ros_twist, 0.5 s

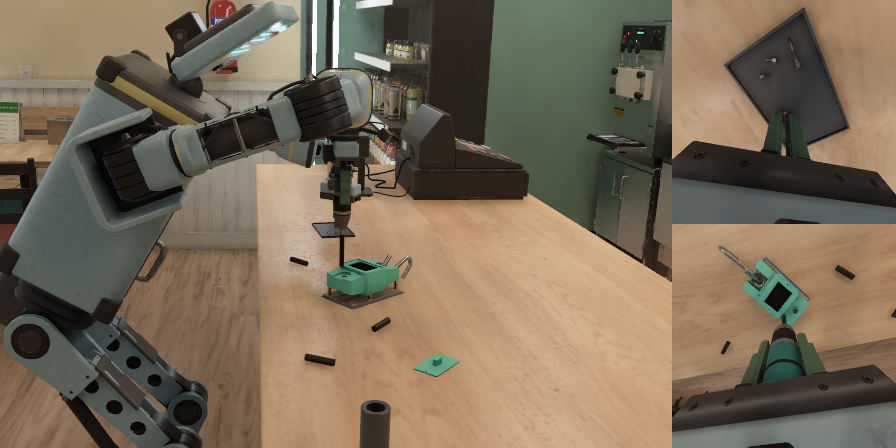R 456 -21 225, 1 1 -100, 0 -100 -1, 37. L 506 541 15, 0 -1 -100, -82 58 -1, 7. Base. Camera 293 -1575 578, 9 96 -26, 100 -9 2

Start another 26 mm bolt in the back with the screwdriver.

right_twist: {linear: {x: 0.000, y: 0.000, z: -0.004}, angular: {x: 0.00, y: 0.00, z: 0.00}}
right_gripper: {position: 0.000}
left_twist: {linear: {x: -0.001, y: -0.001, z: 0.001}, angular: {x: 0.00, y: 0.00, z: 0.00}}
left_gripper: {position: 0.004}
cmd_vel: {linear: {x: 0.000, y: 0.000}, angular: {z: 0.000}}
